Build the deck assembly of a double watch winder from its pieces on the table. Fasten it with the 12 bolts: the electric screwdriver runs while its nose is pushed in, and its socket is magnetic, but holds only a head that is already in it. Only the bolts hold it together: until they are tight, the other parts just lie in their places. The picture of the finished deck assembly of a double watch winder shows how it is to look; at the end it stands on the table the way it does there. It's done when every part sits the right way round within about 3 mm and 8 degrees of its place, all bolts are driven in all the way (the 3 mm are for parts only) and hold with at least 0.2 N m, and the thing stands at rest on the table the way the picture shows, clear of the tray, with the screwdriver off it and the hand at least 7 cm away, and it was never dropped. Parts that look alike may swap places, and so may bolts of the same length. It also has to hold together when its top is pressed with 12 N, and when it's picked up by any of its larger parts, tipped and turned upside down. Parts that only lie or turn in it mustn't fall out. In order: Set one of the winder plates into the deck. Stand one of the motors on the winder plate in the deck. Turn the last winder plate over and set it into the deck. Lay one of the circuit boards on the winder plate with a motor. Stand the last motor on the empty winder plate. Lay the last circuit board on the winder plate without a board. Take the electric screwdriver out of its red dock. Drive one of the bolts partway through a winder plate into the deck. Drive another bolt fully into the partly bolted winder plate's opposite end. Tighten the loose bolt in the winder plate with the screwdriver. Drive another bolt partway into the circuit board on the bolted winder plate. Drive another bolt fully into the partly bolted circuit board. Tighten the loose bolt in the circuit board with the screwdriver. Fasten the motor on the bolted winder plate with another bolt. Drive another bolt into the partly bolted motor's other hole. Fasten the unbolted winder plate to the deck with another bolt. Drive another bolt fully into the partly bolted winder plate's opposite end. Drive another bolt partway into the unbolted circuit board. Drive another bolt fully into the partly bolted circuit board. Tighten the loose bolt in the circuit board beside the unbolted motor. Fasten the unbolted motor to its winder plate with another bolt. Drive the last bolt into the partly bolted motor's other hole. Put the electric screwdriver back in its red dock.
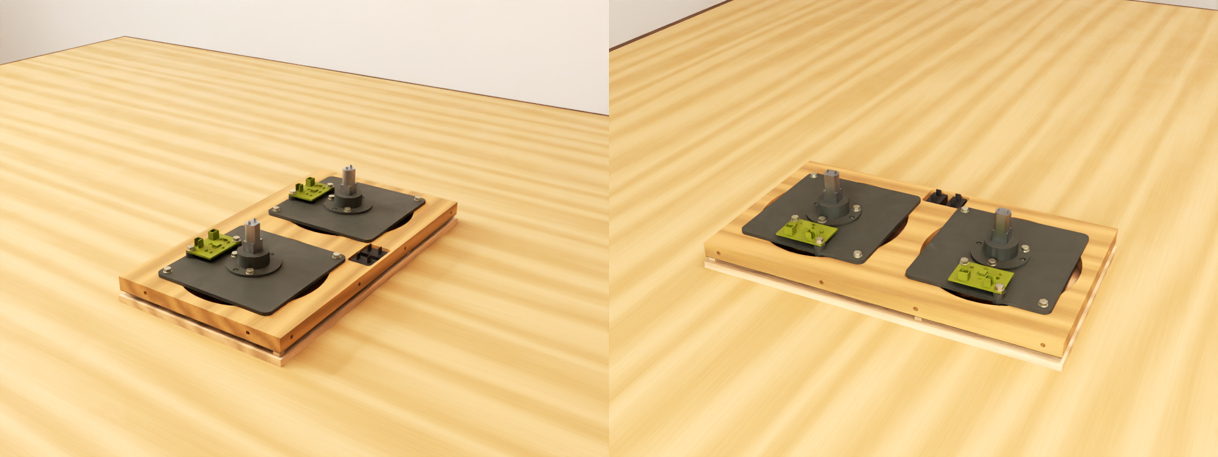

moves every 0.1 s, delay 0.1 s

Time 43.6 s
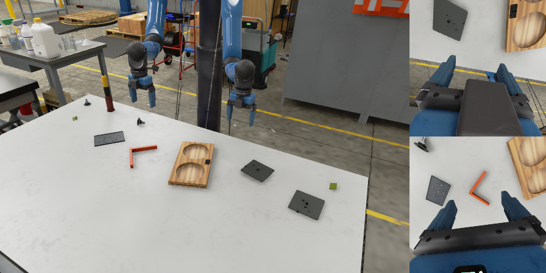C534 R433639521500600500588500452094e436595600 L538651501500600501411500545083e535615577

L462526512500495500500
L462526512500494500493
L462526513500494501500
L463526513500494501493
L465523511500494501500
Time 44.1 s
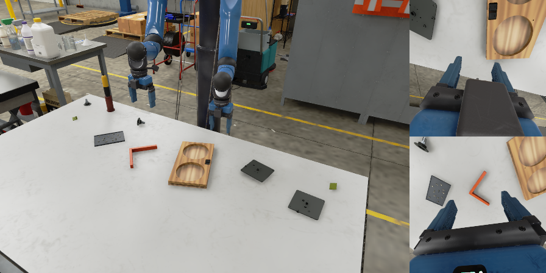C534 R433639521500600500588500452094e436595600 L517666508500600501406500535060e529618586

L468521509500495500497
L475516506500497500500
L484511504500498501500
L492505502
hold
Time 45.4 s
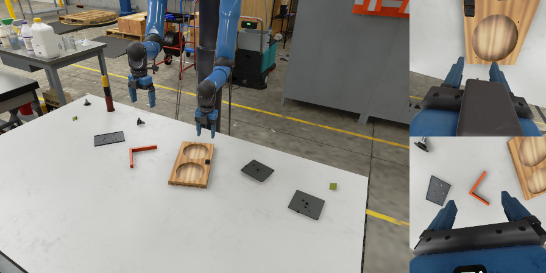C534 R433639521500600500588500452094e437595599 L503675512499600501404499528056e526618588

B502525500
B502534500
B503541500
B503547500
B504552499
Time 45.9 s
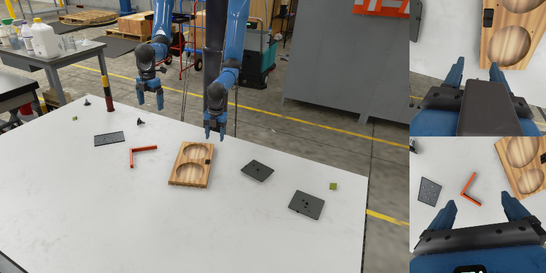C534 R445639513500600500588500452094e448595592 L515675504500600501404499528056e538618580

B504555499
B504555500
B503554500
B503552500
R500499501 B503548500
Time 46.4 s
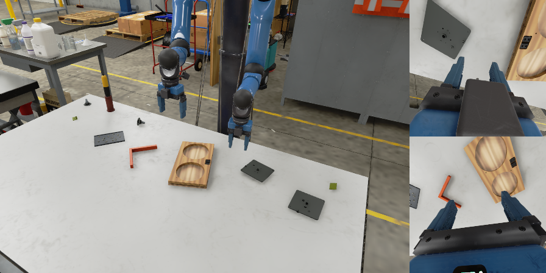C534 R471640497500600500587500452094e473595575 L541675487499600501404499528056e563618564

B503541500
B502534499
B502525499
B501515500
hold
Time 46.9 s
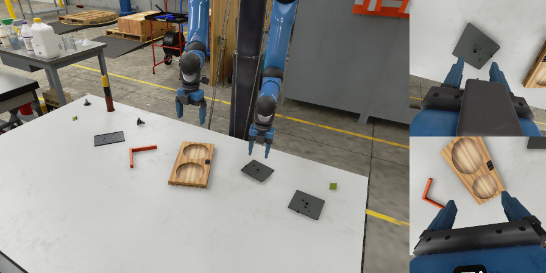C534 R489639485500600500587500451094e492595563 L560676475499600501404499528056e582618552

hold
hold
hold
hold
hold
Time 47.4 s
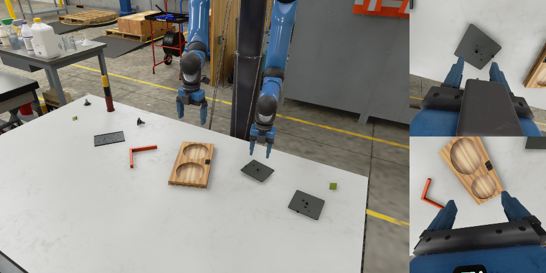C534 R489639485500600500587500451094e492595563 L559675476500600501404499528056e582618552

hold
hold
hold
hold
hold
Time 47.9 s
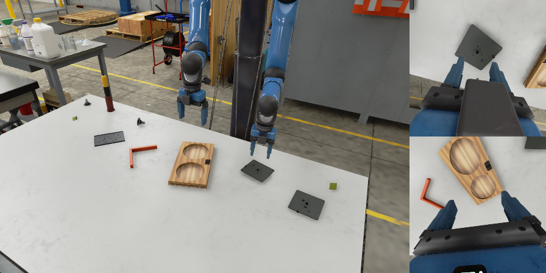C534 R489639485500600500587500451094e492595563 L560675475499600501404499528056e582618552

hold
hold
hold
hold
hold
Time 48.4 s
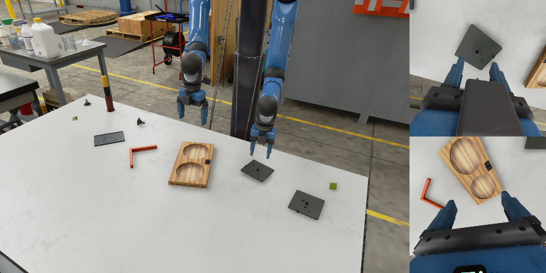C534 R489639485500600500587500451094e492595563 L560675475499600501404499528056e582618552

hold
hold
hold
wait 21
L500500500500500500488
L501507502499504501500
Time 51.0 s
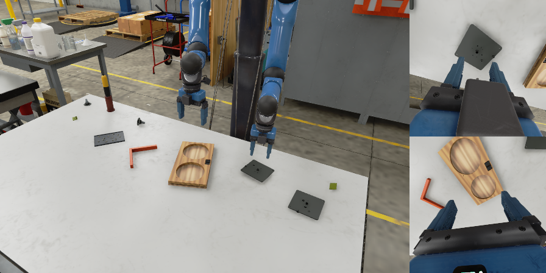C534 R489639485500600500587500451094e492595563 L560675475499600501404499528056e582618552

L502518503498511502475
L502527505498516503500
L502532505498518504500
L501529504498514504500
L500521502498507502500
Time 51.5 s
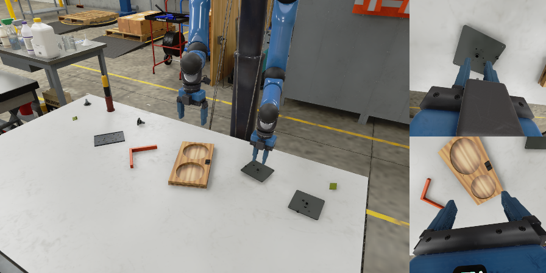C534 R489639485500600500587500451094e492595563 L560688477494600499414495551031e584619555

L500512501
L500504500
L500500500500500500500
hold
hold
hold
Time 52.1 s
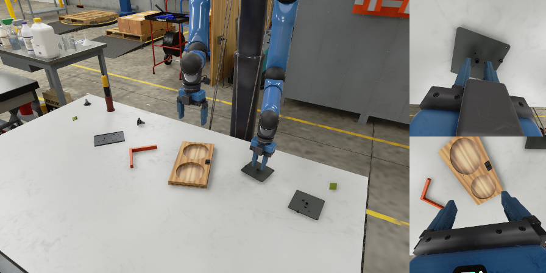C534 R489639485500600500587500451094e492595563 L560693477493600498416495554031e584619555

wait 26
L500500500500500500494
L500502500
L500504500
L500505500500500500505
L500506500
L500505500
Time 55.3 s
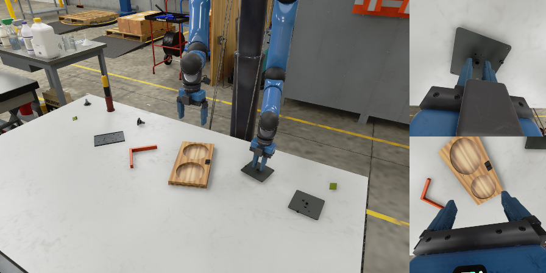C534 R489639485500600500587500451094e492595563 L560695477493600498416495554025e584619554

L500503500
L500502500
L499502500
L499502500
hold
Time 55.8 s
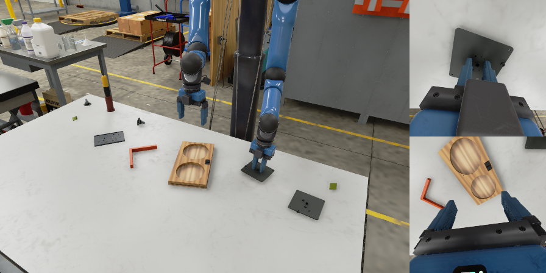C534 R489639485500600500587500451094e492595563 L560696477493600498416495554025e584619554

hold
L500499500500500500475
hold
hold
hold
hold
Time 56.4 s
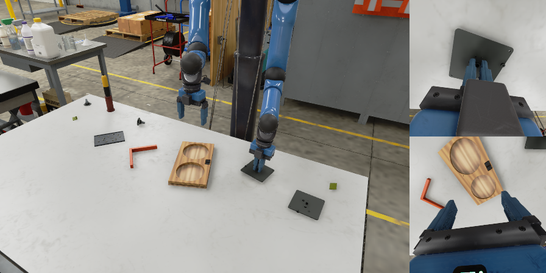C534 R489639485500600500587500451094e492595563 L560697477493600498416495554012e584619554

hold
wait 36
R495500502 L501496501
R484500505 L501487501
R471501508 L496478502500499500500
R461501512 L484474507500496500500
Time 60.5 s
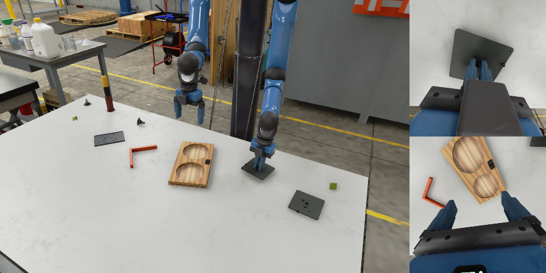C534 R485640486500600500587500451094e491595564 L560693477493600498416495554011e584619555

R455500514 L471478512501494499500
R454499513 L461489516501491499500
R456498512 L455497517501489499500
R458499511 L454500519501489499500
R463501510 L454500519501489500500
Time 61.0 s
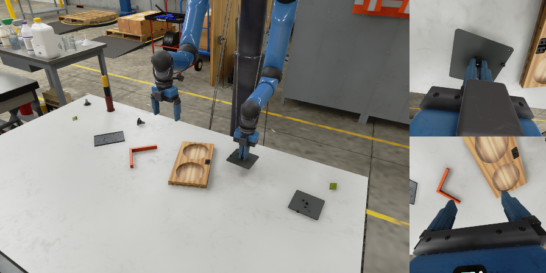C534 R460639493500600500587500451094e481598568 L541685485496600498408497540011e580620557

R473500507 L454500519501489500500
R483499505 L454499517501489500500
R492499502 L454499518502489500500
L454499519502489500500
R500500500 L455499519501489499500
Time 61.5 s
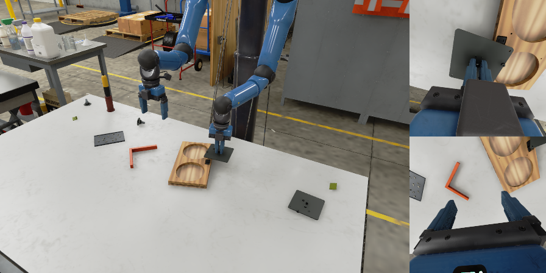C534 R450640496500600500587500452094e475598570 L516686495498600500402498519011e571618555

L455499519501490499500
L457499519501490500500
L465501517501491500500
L479506510501495500500
L490508504500498500500
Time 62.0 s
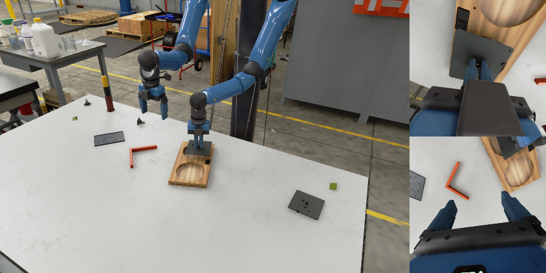C534 R449640496500600500587500451094e475598570 L494686505500600501400500501011e557613552

L497505501
hold
hold
hold
hold
hold
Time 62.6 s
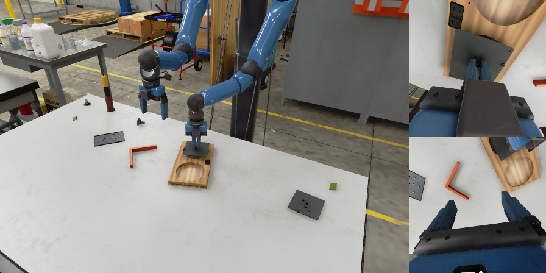C534 R450640496500600500587500451094e475598570 L492688505500600501400500500011e555611551

hold
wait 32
L500501501
L499503502500500501500
L498505503
L498506503
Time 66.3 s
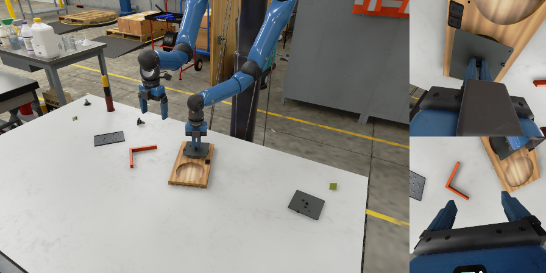C534 R450640496500600500587500451094e475598570 L492689506499600501400499500011e555612551

L498505502
L498504502
L499503501
L500502500
hold
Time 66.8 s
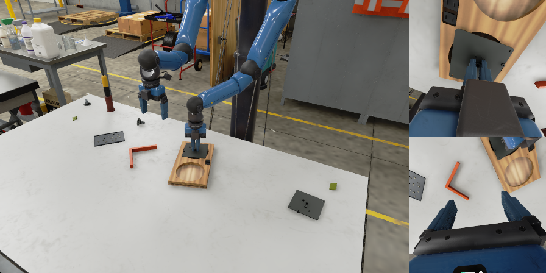C534 R450640496500600500587500451094e475598570 L491692507499600501400499500011e554611551

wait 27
L500500500500500500514
L500500500500500500510
hold
hold
hold
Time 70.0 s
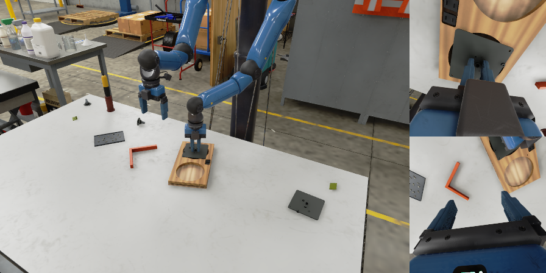C534 R450640496500600500587500451094e475598570 L491692506499600501400499500021e554611551

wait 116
R500500501500500500497
R496504509500502500507 L501494501
R490509521500504500490 L501487501
R485514532500505500500 L500485501
R482517540500506500492 L500488501
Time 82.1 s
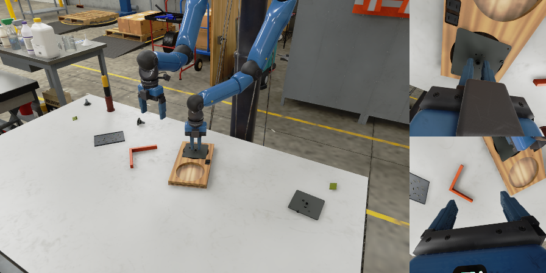C534 R446643504500600500585500447091e474603576 L491688507499600501400499500021e555612552

R481519542500507500500 L500493500
R482519539500508500487 L500497500
R482518538500507500500
R481517540501507500496
R481516540501507500500
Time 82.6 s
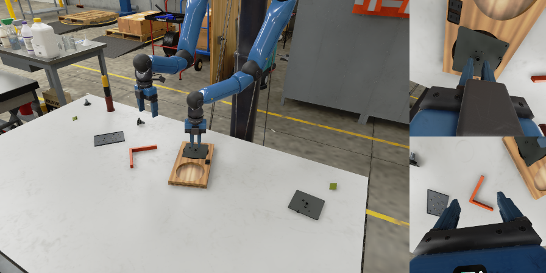C534 R435654526500600500577500436074e474612594 L491686507499600501400499500021e556612552

R481516539500507500496
R481517539500507500500
R482518539500507501496
R482519540501507501500
R482519541501508500496
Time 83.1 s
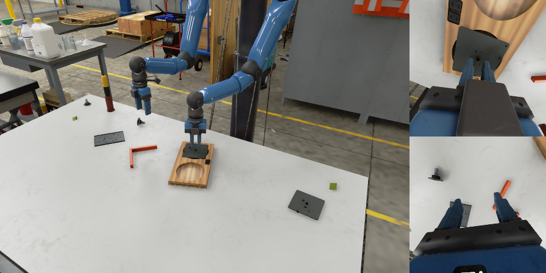C534 R426662546500600500568499427066e476617605 L491686507499600501400499500021e556612552

R482518541500508500500
R483517541500507500496
R483516539500507500500
R482515536500506501500
R485512529501505501500
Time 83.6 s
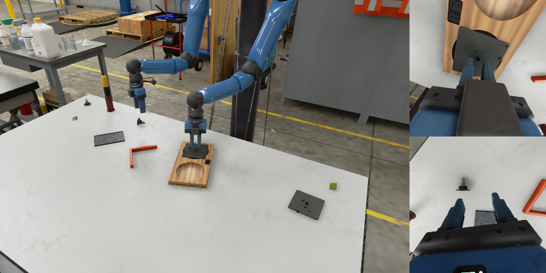C534 R416672568501600499557499418058e479620616 L491686507499600501400499500021e556612552

R490509519501504500500
R495504510
R498501503500500501503
R500500500500500501500
hold
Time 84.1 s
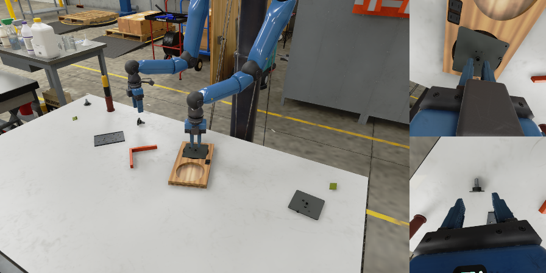C534 R412676575500600500554500416058e479620618 L491686507499600501400499500021e556612552

R500499500500500500496
hold
R500500500
hold
hold
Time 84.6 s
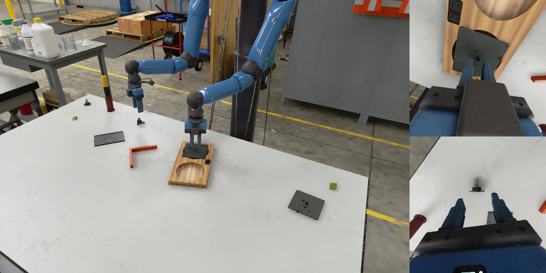C534 R412676575500600500554500416056e479620618 L491686507499600501400499500021e556612552

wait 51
R500501500500501500512
R497511500500507500500
R494521500500512500500
R495523500500510500500
R498520500500506500500
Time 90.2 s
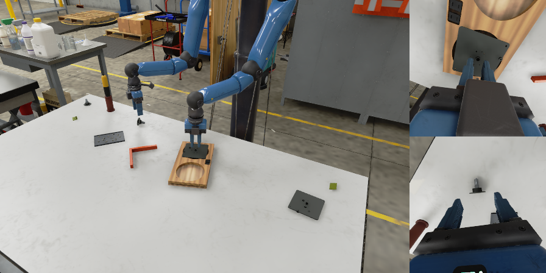C534 R410682575500600500543500410068e478620617 L491686507499600501400499500021e556612552

R500512500
hold
hold
hold
hold
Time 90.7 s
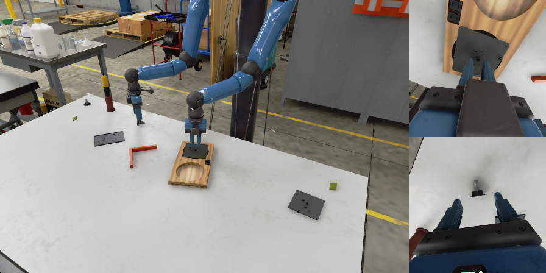C534 R410686575500600500540500409068e477619617 L491686507499600501400499500021e556612552

hold
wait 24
R500503500500500500497
R499510500
R499514500500500500505
R499512499
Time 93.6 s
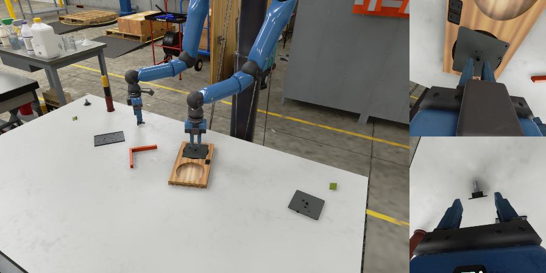C534 R410689575500600500540500409068e477619617 L491686507499600501400499500021e556612552

R499509499
R500507500
R500506501
R500505501
R500504500
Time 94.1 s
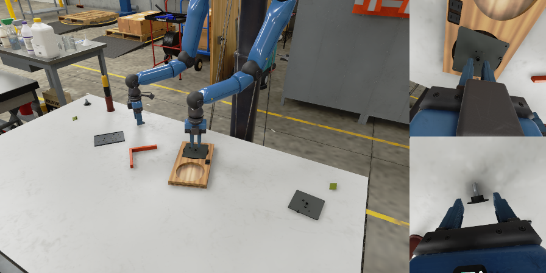C534 R409694575500600500540500409063e476619616 L491686507499600501400499500021e556612552

R500503500500500500503
R500502500
R500502500
hold
R501500501500500500503
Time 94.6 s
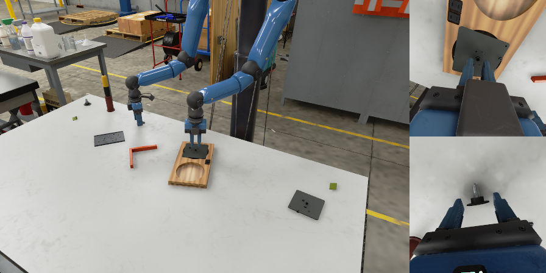C534 R409696575500600500540500409066e475619616 L491686507499600501400499500021e556612552

R501500501500500500460
R500500500500500500460
R500500500500500500460
R500500500500500500490
R500500500500500500490
R500500500500500500490
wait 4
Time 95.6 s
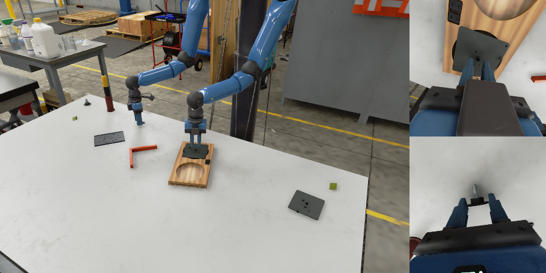C534 R409696575500600500540500409044e476619616 L491686507499600501400499500021e556612552

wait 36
R500499500
R500490500
R501479499
R509472492497502501500
R521469484494505501500 L501499500
R532475478491508500500 L505495501505499503500
